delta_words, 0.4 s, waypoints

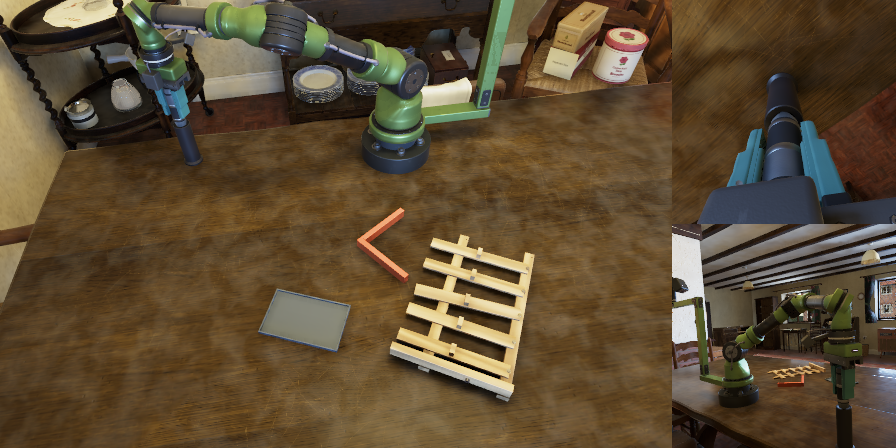R -390 597 900, -1 100 1, -93 -1 37, 29. Camera 1508, -3 74 67, 100 4 0

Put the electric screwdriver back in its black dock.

R down 2 close 29
